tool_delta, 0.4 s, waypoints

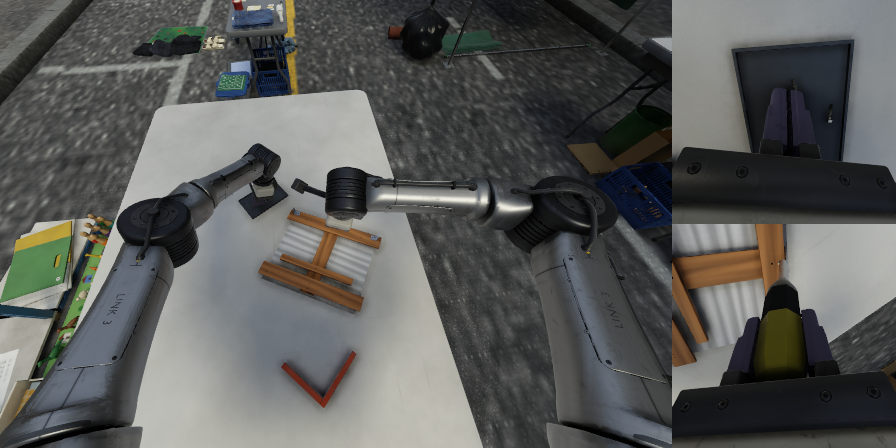R 10 479 284, -5 94 33, 22 -32 92, 32. L -264 640 429, -33 93 -17, -46 0 89, 2. Base. Head 0 62. Camera 661, 0 88 47, 100 0 0

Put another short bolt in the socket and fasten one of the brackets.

R500500499500500500468 L485500494500500500498 B500500500 E499500
